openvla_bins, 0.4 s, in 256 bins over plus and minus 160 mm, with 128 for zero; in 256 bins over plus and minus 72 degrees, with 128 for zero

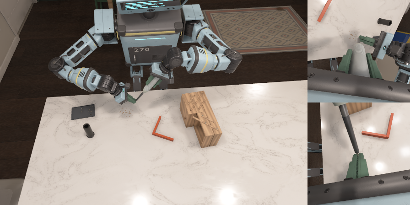R -116 -10 1251, 63 42 65, 9 80 -60, 2. L -14 -98 1146, -54 54 65, -84 -26 -48, 32. Base. Camera 1166, -1 -60 -80

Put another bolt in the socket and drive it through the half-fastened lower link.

132 126 127 129 138 120 0 128 128 128 128 128 128 3 128 128 128
